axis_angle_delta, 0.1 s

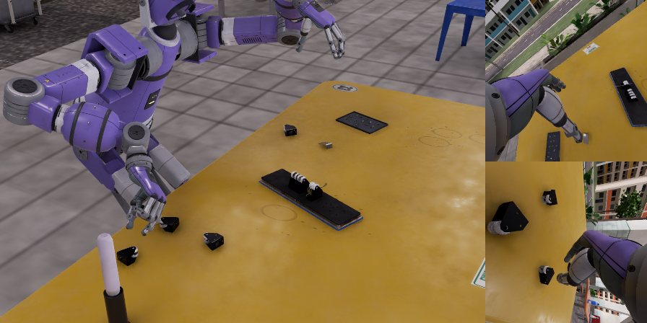R 422 -520 74, -3 -71 -70, 100 -2 -2, 17, tips 15 24 125, 15 70 125, 6 43 74, -10 41 66. L 572 108 340, 0 0 -100, -100 0 0, 96, tips 15 12 123, 21 -106 124, 4 -106 125, -13 -107 122. Base. Camera 1310 -1400 905, -49 73 -48, 84 54 -3

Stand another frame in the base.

right position: -0.4 -1.1 -1.0; rotation: -0.12 -0.92 -0.37 1.6; gripper: 1.7; thumb: 0.0 0.0 0.0; index: 0.0 0.0 0.0; middle: 0.0 0.0 0.0; ring: 0.0 0.0 0.0
left position: 0.0 0.0 0.1; rotation: 0.64 -0.76 0.16 0.1
base: 0.0 0.0 0.0
